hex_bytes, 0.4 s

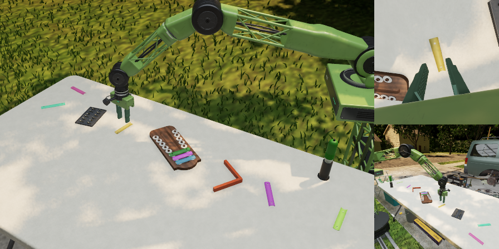R -292 1068 1498, -2 100 -3, -78 0 63, 40. Base. Camera 1123, 1 59 81, 100 -1 0

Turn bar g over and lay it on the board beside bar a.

7888238937F6B497FEBCB800800800
